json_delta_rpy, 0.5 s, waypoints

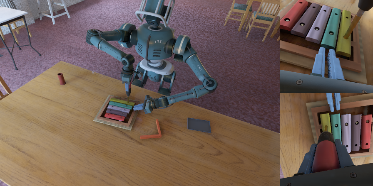R 411 -15 942, 0 -2 -100, 97 26 -1, 35. L 434 54 799, 23 -85 -48, -96 -26 0, 8. Base. Camera 1203 427 1718, -67 -30 -67, -43 90 3

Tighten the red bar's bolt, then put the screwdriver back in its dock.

{"right": {"position": {"x": 0.8, "y": -1.7, "z": 22.4}, "rotation": {"roll": 0.1, "pitch": 0.0, "yaw": 0.0}, "grip": 0.00}, "left": {"position": {"x": -0.5, "y": 0.1, "z": 4.6}, "rotation": {"roll": 0.3, "pitch": 0.3, "yaw": 0.0}, "grip": 0.08}}
